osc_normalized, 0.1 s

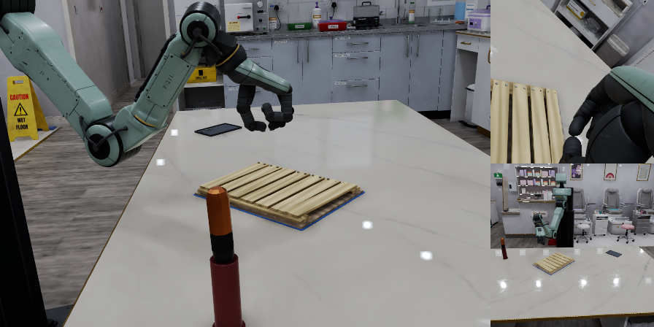R 683 -23 181, 2 2 -100, 89 46 3, 0, tips 22 45 129, 24 68 131, 8 52 89, -13 49 80. Base. Camera 870 -999 445, -23 92 -32, 97 22 -5

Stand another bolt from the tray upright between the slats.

[-0.024, 0.135, -0.028, 0.006, 0.002, 0.025, 1.00, 0.000, 0.000, 0.000, 0.000, 0.000, 0.000, 0.000, 0.000, 0.000, 0.000, 0.000, 0.000, 0.000, 0.000, 0.000]
